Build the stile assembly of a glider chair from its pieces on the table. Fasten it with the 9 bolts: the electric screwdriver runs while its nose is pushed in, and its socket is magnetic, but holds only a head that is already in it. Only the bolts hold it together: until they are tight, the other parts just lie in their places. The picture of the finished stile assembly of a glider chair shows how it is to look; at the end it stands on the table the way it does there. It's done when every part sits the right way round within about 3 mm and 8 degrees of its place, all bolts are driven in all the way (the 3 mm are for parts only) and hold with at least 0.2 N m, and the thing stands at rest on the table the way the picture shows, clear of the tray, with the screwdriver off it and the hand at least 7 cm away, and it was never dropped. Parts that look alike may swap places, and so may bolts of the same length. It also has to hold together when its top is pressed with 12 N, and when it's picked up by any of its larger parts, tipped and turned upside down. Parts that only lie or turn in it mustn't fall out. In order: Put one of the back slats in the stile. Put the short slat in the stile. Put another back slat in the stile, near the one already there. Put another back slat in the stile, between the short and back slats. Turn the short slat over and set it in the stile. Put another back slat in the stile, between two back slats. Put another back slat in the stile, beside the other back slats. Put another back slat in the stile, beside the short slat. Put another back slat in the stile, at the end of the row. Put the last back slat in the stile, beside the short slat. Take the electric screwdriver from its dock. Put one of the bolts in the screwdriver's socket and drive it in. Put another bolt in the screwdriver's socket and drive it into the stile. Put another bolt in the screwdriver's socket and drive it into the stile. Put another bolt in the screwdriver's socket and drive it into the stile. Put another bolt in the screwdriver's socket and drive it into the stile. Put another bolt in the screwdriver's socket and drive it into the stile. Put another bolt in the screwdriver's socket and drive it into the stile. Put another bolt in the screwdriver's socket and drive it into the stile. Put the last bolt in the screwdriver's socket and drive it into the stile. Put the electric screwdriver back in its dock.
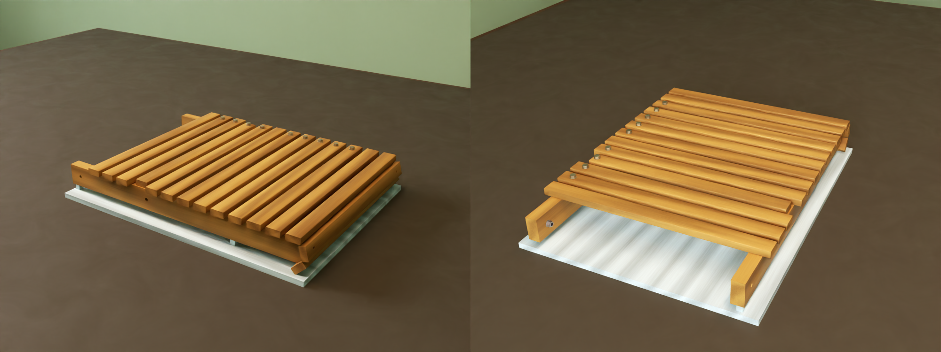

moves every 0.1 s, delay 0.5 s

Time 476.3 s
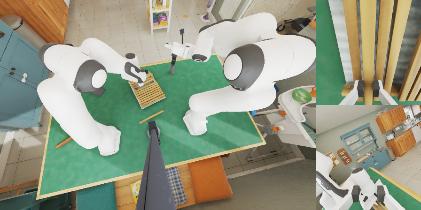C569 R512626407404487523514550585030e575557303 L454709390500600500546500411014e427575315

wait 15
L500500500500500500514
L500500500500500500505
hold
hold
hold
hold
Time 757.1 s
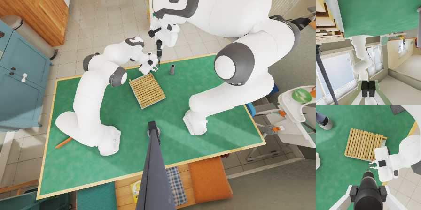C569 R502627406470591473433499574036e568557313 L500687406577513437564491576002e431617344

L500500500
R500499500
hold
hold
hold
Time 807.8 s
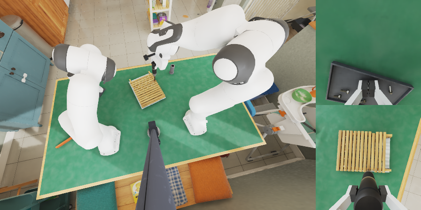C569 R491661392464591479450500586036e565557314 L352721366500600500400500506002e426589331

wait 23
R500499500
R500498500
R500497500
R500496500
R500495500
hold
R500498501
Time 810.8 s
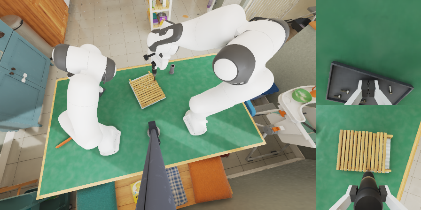C569 R491660392464591479449500586036e565557314 L352721366500600500400500506002e426589331

hold
hold
hold
hold
hold
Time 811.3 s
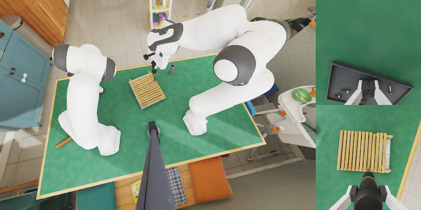C569 R491659392464591479449500586036e566557313 L352721366500600500400500506002e426589331

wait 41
L500499500
L500493500
L500486500
L503480501501500499500
L507479502501501498500
L517482505501504496500
L529487508502508493500e500483481
L541490511503510489500
L548492513504512487500
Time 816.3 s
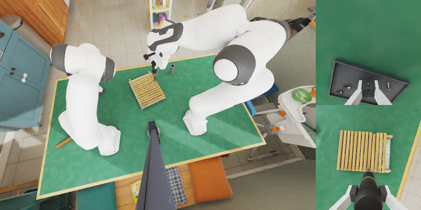C569 R491659392464591479449500586036e566557313 L352717366500600501400500506002e426584327

L552492515505512486500
L554492515506513486500e492487485
L553492515507512486500
L553492515507512486500
L552491515508512486500
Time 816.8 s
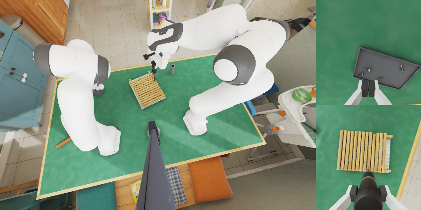C569 R491659392464591479448500586036e566557313 L366709370513599504402512518002e424575317

L553491515509512486500
L552491514509511486500e502499497
L552492514509511487500
L552492514510510487500
L553492514511510487500
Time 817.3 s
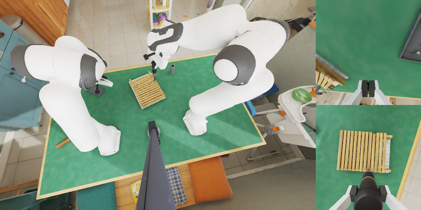C569 R491659392464591479449500586036e566557313 L395705378539592509415532543002e419569310

L552492515512509487500
R500498500 L552492515512509487500
R500492500 L552492514513508487500e513508506
R500485500 L552492513513508487500
R501476501 L552492514513507487500
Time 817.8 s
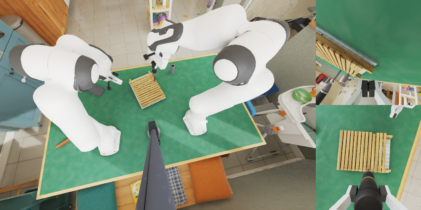C569 R491659392464591479449500586036e566557313 L423700385562578514435540565002e421569310

R502471503500499500500 L551492515514506487500
R505466507500496500500 L552491515514506487500
R509466510500492500500 L553491515514505487500e517515509
R515463517500488500500 L552492515515504487500
R519461523500485500500 L552492514515504488500
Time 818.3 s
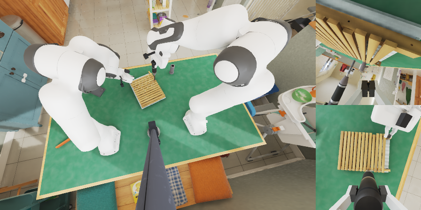C569 R491656392465591479448500586036e566557310 L451696393580558517456536583002e427573313

R521462526500484500500 L550492515515503488500
R519467523500485500500 L550493514515503488500e517520510
R514483517499489500500 L542495512513502489500
R509500511499493500500 L535495510510501491500
R504510506 L523497508507500494500
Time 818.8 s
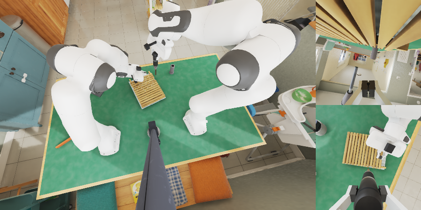C569 R496638397468591475437500578036e568557310 L479691401592533520472520594002e435580317

R502510503 L516498505505500496500
R501506501 L507500504
R500502500
hold
L499500500
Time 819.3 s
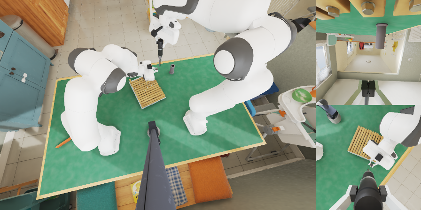C569 R503629406474591468422500563036e568557317 L502687407597511520480502598002e441589321

L500499500
hold
hold
hold
hold
hold
